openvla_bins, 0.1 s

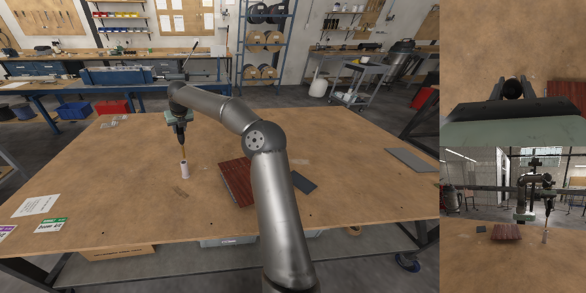R -187 -79 767, -20 49 85, 89 -27 36, 34. Base. Camera 1456, 0 -80 -60

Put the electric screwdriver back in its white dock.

127 139 135 128 128 128 3 128 128 128
